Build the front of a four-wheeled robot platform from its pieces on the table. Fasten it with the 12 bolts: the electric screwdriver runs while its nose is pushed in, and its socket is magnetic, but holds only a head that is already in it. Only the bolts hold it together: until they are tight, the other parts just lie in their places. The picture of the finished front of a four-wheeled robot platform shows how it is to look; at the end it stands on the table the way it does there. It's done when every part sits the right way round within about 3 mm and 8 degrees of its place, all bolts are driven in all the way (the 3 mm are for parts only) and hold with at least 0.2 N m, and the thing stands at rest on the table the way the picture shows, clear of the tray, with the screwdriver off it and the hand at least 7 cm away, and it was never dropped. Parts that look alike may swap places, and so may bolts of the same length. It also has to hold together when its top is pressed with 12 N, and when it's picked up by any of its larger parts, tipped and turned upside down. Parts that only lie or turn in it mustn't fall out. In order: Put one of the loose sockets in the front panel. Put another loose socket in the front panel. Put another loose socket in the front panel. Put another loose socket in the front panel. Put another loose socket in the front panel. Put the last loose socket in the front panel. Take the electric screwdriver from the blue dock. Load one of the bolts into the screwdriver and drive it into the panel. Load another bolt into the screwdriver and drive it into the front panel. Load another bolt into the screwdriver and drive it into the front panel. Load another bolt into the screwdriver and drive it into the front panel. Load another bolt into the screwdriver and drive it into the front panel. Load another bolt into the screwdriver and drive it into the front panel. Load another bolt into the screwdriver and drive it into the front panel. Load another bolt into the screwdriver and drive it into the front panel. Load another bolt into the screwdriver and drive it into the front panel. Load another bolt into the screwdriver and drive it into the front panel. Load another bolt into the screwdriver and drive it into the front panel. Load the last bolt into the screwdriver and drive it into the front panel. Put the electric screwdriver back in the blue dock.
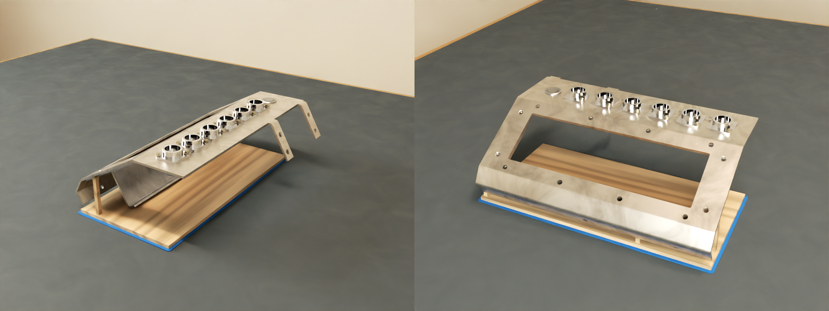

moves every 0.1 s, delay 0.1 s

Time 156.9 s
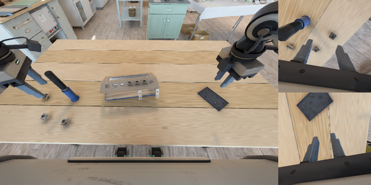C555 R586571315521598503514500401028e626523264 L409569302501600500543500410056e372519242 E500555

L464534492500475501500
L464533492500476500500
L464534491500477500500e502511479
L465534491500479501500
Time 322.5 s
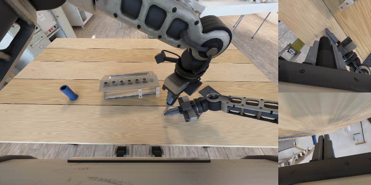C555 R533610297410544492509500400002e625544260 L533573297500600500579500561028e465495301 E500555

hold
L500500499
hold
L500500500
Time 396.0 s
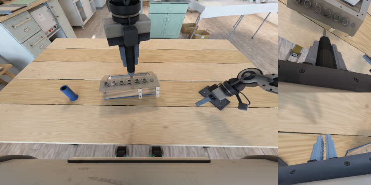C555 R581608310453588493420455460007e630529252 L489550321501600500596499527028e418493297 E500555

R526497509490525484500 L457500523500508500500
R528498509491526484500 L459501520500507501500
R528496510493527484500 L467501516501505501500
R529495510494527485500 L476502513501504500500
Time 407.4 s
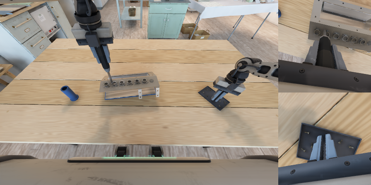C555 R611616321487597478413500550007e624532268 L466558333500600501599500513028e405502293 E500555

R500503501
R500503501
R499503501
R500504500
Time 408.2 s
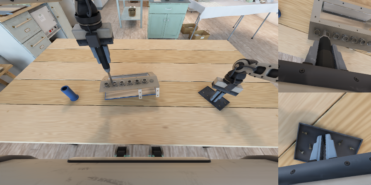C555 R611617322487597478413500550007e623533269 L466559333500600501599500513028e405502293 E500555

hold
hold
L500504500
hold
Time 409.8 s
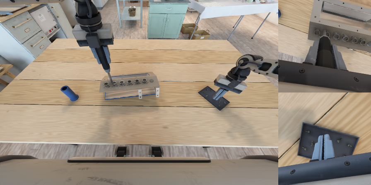C555 R611612321487597477413500550002e624531268 L466559333500600500599500513028e405502293 E500555

hold
hold
hold
hold
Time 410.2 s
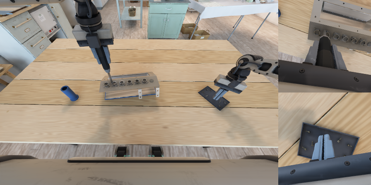C555 R611612321487597477413500550002e624531268 L466559333500600500599500513028e405502293 E500555

hold
hold
L500501500
L500499500
L500499500
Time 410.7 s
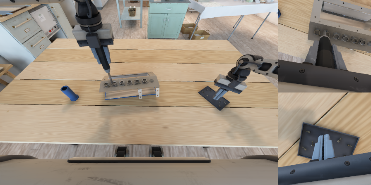C555 R611612321487597477413500550002e624531268 L466559333500600500599500513028e405502293 E500555

hold
hold
hold
hold
L500500500
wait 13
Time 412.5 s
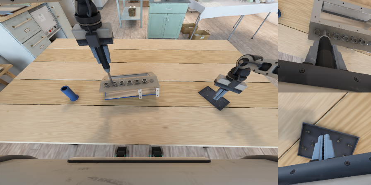C555 R611612321487597477413500550002e624531268 L466559333500600500599500513028e405502293 E500555

hold
hold
hold
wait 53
R500498500
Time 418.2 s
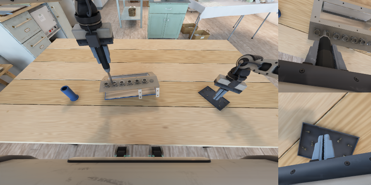C555 R611612321487597477413500550002e624531268 L466559333500600500599500513028e405502293 E500555

R497491499501499501500
R493485497501497502500 L500499500
R484489495502490507500 L500493500
R475496492503483512500 L501487499
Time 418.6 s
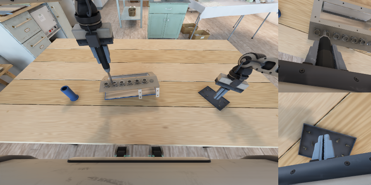C555 R609609321486597478412498548002e625530266 L466559333500600500599500513028e405502293 E500555

R469501490505479516500 L506483497
R467502489507477518500 L511487494
R469503488509476519500 L521492489500501500500
R471503488511476519500 L531496483
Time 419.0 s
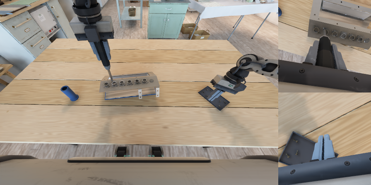C555 R597609317472594478405476520002e626531263 L468554332500600500599500513028e407499293 E500555

R473503489512476519500 L540498479500501500500
R474503491512477519500 L545498477500501500500
R475502492514478518500 L547498476500502500500
R475502492515478518500 L547499475
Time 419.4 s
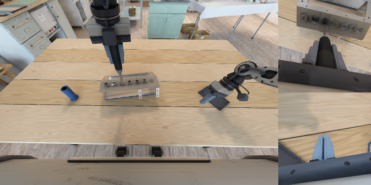C555 R585610312454587480415451481002e627532259 L484553323500600500599500511028e417497297 E500555

R475500492517479518500 L547499474500502499500e538490508
R475500491518480518500 L546499474
R476501491519481517500 L545499474500501500500
R475501491520481517500 L546500474500502500500
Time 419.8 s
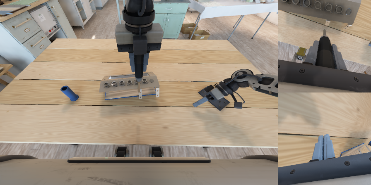C555 R574610309438577483442441445002e628534257 L504553313500600500600500508028e433493301 E500555

R475501491521482517500 L546500474
R474500491522483516500 L544500475
R473501490523484516500 L537503479500501499500
R471501491524485516500 L530508484500502499500
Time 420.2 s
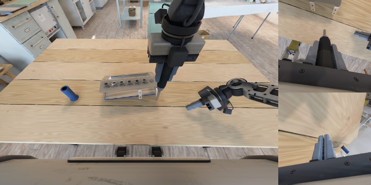C555 R562611304423562487478455414002e628538255 L525553300500600500600500507028e455491301 E500555

R470502490524486516500 L520513490
R470502490524488515500e497511502 L512516495
R470501491522490513500 L505518499
R472500493519492510500 L501519500500501500500
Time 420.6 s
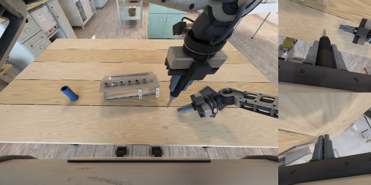C555 R549611300412547490503486401002e627543256 L533559297500600500600500505028e462494301 E500555

R473500494511496506500 L500519500
R474500494504499502500 L499519500
R476501495 L499517500
R480501497 L499514500
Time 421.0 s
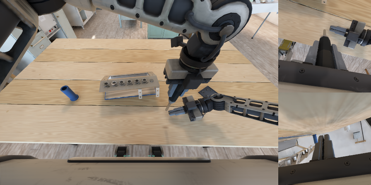C555 R539611298410542492509500400002e625546257 L533566297500600500600500504028e463497303 E500555

R489500499 L500511499
L500509499
R500500500 L500505500
hold
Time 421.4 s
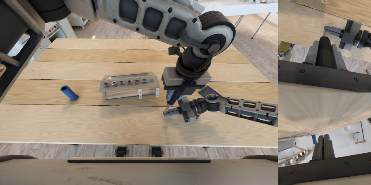C555 R533611297410542492509500400002e624547258 L533572297500600500600500504028e463500303 E500555

hold
hold
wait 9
L500502500
L501504501
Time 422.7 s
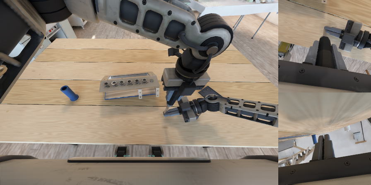C555 R533611297410542492509500400002e624547258 L533573297500600500600500504028e463500303 E500555

L501504501
L500503501
L500503500
L500502500
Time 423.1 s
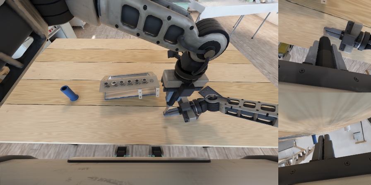C555 R533611297410542492509500400002e624547258 L533575297500600500600500504028e464501304 E500555

L500501500
L499500499
hold
R500499500 L500500500
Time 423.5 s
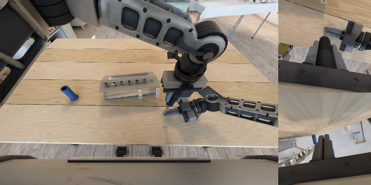C555 R533611297410542492509500400002e624547258 L533575297500600500600500504028e464501304 E500555

hold
L500500501
hold
R500499500500499501500
hold
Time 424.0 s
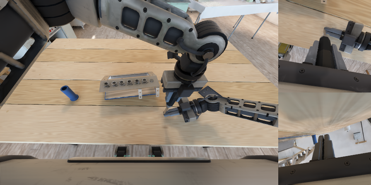C555 R533611297410542492509500400002e624547258 L533575297500600500600500504028e464502304 E500555

hold
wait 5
L500499500
L499498500
L499499500
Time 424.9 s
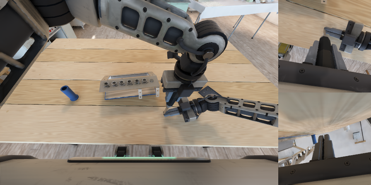C555 R533611297410542491510500400002e624548258 L533575297500600500600500504028e464501304 E500555

L500500499
hold
hold
hold
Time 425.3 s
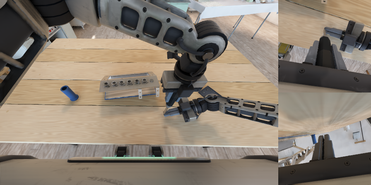C555 R533611297410542491510500400002e624548258 L533575297500600500600500504028e464501304 E500555

L500500501
L500500500
hold
L500500499
hold
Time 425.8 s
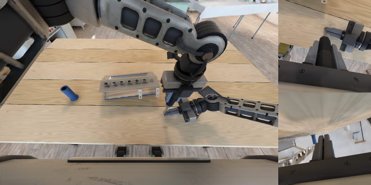C555 R533611297410542491510500400002e624548258 L533575297500600500600500504028e464501304 E500555

hold
hold
L500500500
hold
hold
hold
L500501500
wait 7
L500501500500504500500
L500501499500510500500
L500500499500514500500
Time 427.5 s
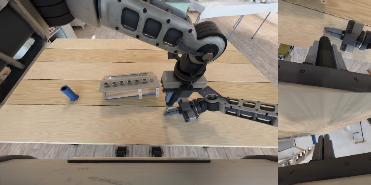C555 R533612297410542491510500400002e624548258 L533575297500600500600500500028e464502304 E500555

L500500500500515500500
L500500500499515500500
L500500500499515500500
L500500500500515500500
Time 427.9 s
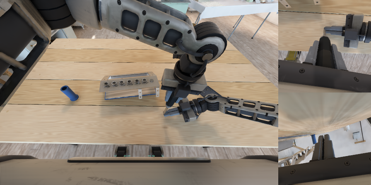C555 R533611297410542491510500400002e624548258 L533576297500600500598500478028e464503304 E500555

L500500500500515500500
L500499500500515500500
L500499500500515500500
L500499499500515500500
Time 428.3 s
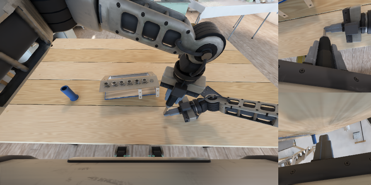C555 R533611297410542491510500400000e624547258 L533576297500600500590500457028e463504305 E500555

L501500499500515500500
L501500499500515500500
L500500500500515500500
L500500500500511500500
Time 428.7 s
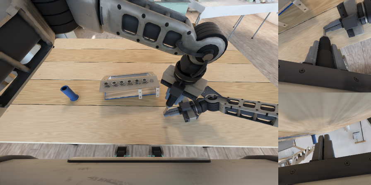C555 R533611297410542491510500400000e624548258 L533576297500600500576500435027e463505305 E500555

hold
L500500499500501499500
hold
L500500500
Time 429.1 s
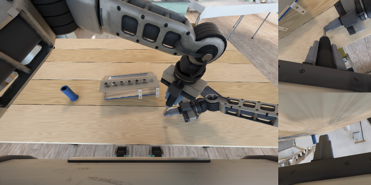C555 R534611297410542491510500400000e624548258 L533576297500600500573500432028e463506305 E500555

hold
hold
L500500500500500500500
hold
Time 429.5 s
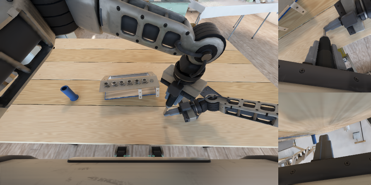C555 R534611297410542491510500400000e624548258 L533576297500600500574500432028e463506305 E500555

hold
hold
hold
hold
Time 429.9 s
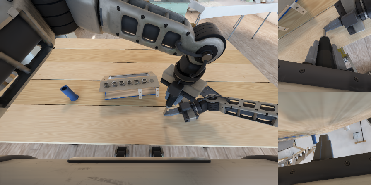C555 R534611297410542491510500400000e624548258 L533576297500600500574500432028e463506305 E500555

hold
hold
hold
hold
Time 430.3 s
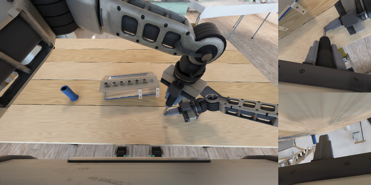C555 R533611297410542491510500400000e624548258 L533576297500600500574500432028e463506305 E500555

hold
hold
hold
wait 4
R499501499500500500514
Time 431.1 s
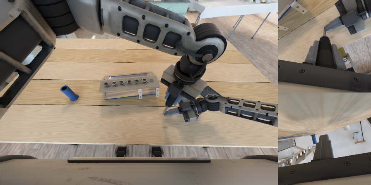C555 R534611297410542491510500400000e624547258 L533576297499600500574501432028e463506305 E500555

hold
hold
hold
R505500501 L500496500
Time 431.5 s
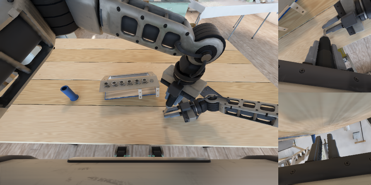C555 R533611297410542491510500400014e624548258 L533576297500600500574500432028e463506305 E500555

R515500502 L500491499500499500500
R526500503499501499495 L500485500500497500500
R533499504497502498500 L500480500500496500500
R537498505492504495500 L500473500500494500500
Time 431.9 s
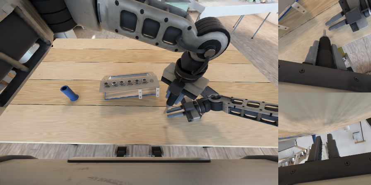C555 R539611297410542491509499400014e625546256 L533573297500600500575500434028e463504305 E500555

R537497507485508490500 L498464500500492500500
R536498507479512486500 L493460503500489500500
R533498507477515484500 L485462509500485500500
R531499506477516484500 L474471514500483500500
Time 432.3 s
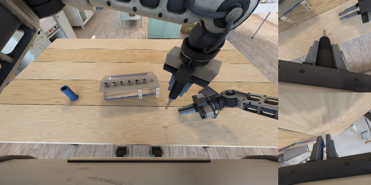C555 R555610300415552492496479402008e628539253 L532559297500600500582500443028e460497303 E500555

R530499506478517484500 L463483519500482500500
R529498507479519483500 L455493523500482500500
R529498508480520483500 L452499525499482501500
R528498508481521484500 L451500525500483501500e455499495
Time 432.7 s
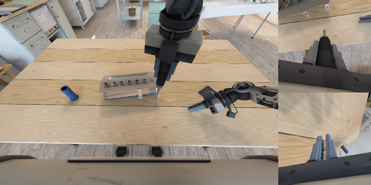C555 R568610303428569492464454419008e630534250 L517551305501600500594499466028e445493303 E500555

R528499508482523484500 L451500525500483501500
R527498507483524484500 L451499526500484500500
R528497507484524484500 L450499526500484500500
R528497506486525484500 L452499524500486500500
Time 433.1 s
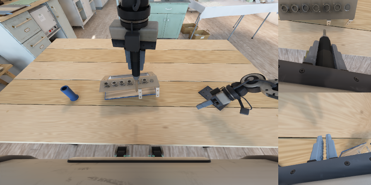C555 R582609307446584493427449455008e631530249 L494551317501600500600499494028e421494298 E500555

R528497506487526484500 L457499521500488501500
R528497506488526484500 L464499518500491501500
R529497508490527484500 L472500515500494500500
R530497508492528484500 L482503511500496500500e489501494
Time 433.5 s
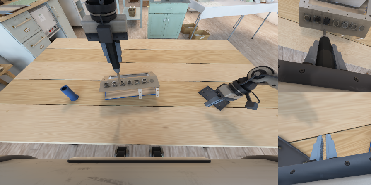C555 R593608309462592494408462490008e631529248 L478551325500600500600500509028e412496295 E500555

R532496508493528484500 L491507505
R534496508494528485500 L498508501
R534495509496527485500e500496504 L500506499
R532498508498524487500 L500503499
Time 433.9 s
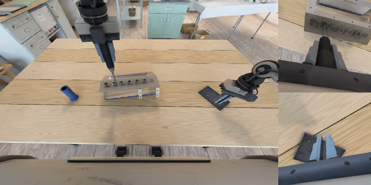C555 R606606313482598495407485532008e631528249 L473554328500600500599500513028e409497294 E500555

R526505507499518490500 L500501500
R518513504499512493500 L501501500
R508517502
R502515501
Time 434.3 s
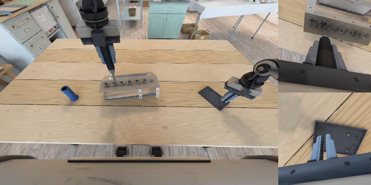C555 R617608316496600496418499558008e630529251 L473555328500600500599500513028e409498294 E500555

R500508500
hold
hold
hold
